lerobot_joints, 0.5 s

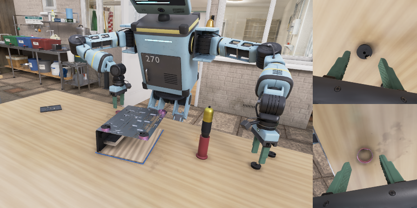R joints 104 41 -117 132 -117 71 6, 308 -161 55, 0 1 -100, 100 2 0, 58. L joints 107 73 -115 74 -83 62 -68, 443 600 54, 0 1 -100, -92 -39 0, 58. Torso joints 448. Base. Camera 1206 522 480, -84 -41 -35, -45 89 5
{"right_j1.pos": 104.0, "right_j2.pos": 40.9, "right_j3.pos": -116.7, "right_j4.pos": 131.9, "right_j5.pos": -116.9, "right_j6.pos": 71.0, "right_j7.pos": 5.6, "right_grip.pos": 53, "left_j1.pos": 107.4, "left_j2.pos": 73.3, "left_j3.pos": -114.6, "left_j4.pos": 73.5, "left_j5.pos": -82.7, "left_j6.pos": 62.3, "left_j7.pos": -68.2, "left_grip.pos": 53, "t1.pos": 447.8, "forward.pos": 0.0, "left.pos": 0.0, "turn_left.pos": 0.0}

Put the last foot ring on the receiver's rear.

{"right_j1.pos": 101.4, "right_j2.pos": 40.2, "right_j3.pos": -117.7, "right_j4.pos": 129.7, "right_j5.pos": -119.7, "right_j6.pos": 69.8, "right_j7.pos": 5.5, "right_grip.pos": 53, "left_j1.pos": 107.4, "left_j2.pos": 73.3, "left_j3.pos": -114.5, "left_j4.pos": 73.6, "left_j5.pos": -82.7, "left_j6.pos": 62.2, "left_j7.pos": -68.2, "left_grip.pos": 53, "t1.pos": 447.8, "forward.pos": 0.0, "left.pos": 0.0, "turn_left.pos": 0.0}
